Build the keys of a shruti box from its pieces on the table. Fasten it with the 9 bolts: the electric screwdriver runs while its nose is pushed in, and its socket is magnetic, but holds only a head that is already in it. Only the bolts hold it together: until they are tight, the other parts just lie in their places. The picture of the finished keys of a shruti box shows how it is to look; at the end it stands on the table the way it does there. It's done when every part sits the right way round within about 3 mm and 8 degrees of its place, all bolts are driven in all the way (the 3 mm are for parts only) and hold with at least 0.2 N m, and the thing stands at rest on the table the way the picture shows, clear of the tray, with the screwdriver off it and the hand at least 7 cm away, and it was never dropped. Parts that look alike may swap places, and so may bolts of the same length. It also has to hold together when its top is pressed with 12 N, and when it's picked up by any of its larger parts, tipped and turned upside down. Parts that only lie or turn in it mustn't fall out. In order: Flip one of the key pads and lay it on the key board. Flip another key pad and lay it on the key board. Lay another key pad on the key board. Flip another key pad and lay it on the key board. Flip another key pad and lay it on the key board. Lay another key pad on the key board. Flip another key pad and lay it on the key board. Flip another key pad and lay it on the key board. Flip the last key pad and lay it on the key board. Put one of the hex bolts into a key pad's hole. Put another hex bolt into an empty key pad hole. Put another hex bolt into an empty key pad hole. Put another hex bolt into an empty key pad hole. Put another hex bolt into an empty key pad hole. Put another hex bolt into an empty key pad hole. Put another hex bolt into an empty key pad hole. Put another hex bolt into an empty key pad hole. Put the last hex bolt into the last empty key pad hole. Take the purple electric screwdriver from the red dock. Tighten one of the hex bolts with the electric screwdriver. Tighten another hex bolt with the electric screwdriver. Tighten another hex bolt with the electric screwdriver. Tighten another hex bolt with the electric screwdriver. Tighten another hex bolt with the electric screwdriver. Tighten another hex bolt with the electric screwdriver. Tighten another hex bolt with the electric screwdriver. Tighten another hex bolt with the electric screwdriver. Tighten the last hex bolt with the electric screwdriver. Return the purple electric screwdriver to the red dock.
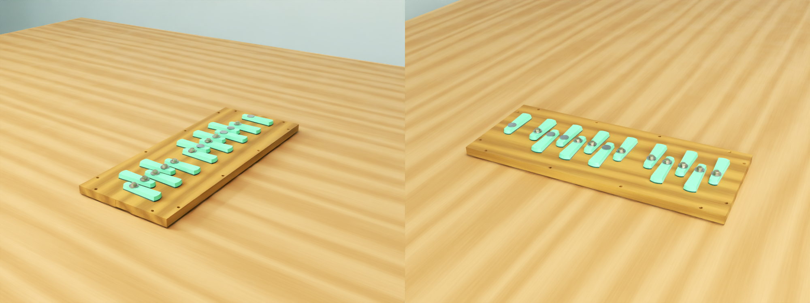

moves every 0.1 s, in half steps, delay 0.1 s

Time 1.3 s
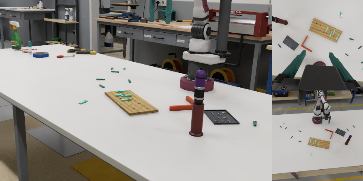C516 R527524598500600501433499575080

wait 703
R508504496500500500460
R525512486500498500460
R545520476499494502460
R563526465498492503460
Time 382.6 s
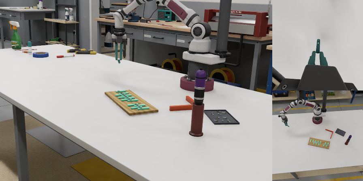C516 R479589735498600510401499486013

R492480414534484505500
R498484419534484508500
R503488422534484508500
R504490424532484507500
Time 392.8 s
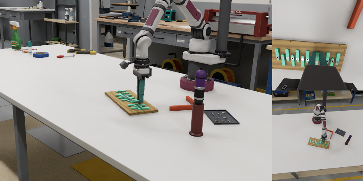C516 R509606587499600501538501407013

R502506497
R501504498
hold
hold
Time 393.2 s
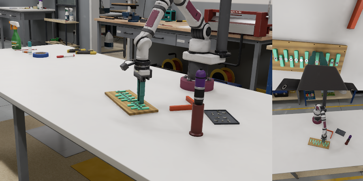C516 R510607587499600501538501407013

R499502502
R499502502500500500515
R500500500500500500511
R500500500
hold
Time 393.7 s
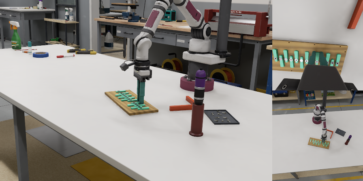C516 R510607587499600501538501407020

hold
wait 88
R500496500
R500488500
R503476500
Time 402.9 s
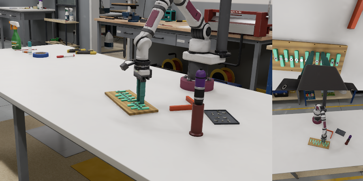C516 R510607587499600501538501407024

R508464499500504500500
R520454493500514497503
R538446486501530496500
R558446479501546496495
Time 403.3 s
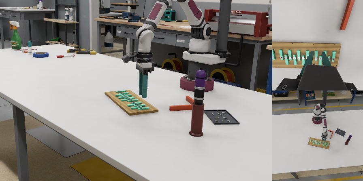C516 R512599586500600501533501406027

R577454473500558493500
R590466470500566490500
R593476469500568490500
R593484469499568492500
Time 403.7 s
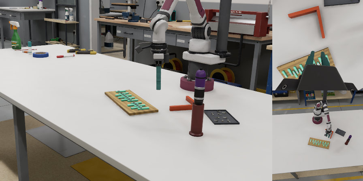C516 R530588580504600499486500401022

R593492465496570492500
R591500465494568491500
R589510471494566491500
R585516476495564494500
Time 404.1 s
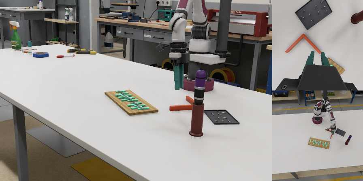C516 R550587574507600493439499421022

R579520474495560494500
R576526472495558494500
R573532475494554495500
R570536477492550497500
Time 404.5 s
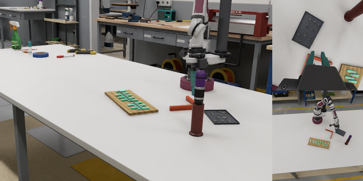C516 R568592568505599487410499456022

R563542479495546496500
R550544483495536496500
R533542489497524498500
R516532495497512498500
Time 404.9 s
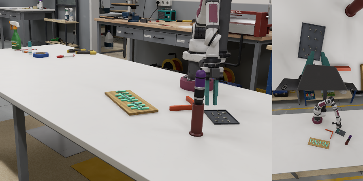C516 R580601564502598482401499485022

R507514498
hold
R501500498500500500500
hold
